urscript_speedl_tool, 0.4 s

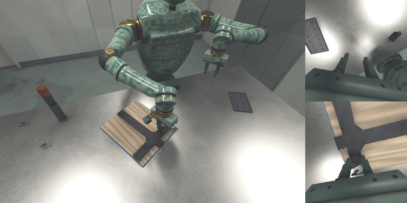R 47 608 392, -1 100 -1, -75 0 66, 29. L 322 521 696, 0 100 0, -85 0 53, 44. Base. Camera 643, 0 73 68, 100 0 0

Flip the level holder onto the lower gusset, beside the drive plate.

speedl(in_tool([0.001, -0.001, 0.007, 0.00, 0.00, 0.00]), a=5) # right
rq_move(255) # right
speedl(in_tool([0.000, 0.000, 0.000, 0.00, 0.00, 0.00]), a=5) # left
rq_move(153) # left
set_base([0.000, 0.000, 0.000])
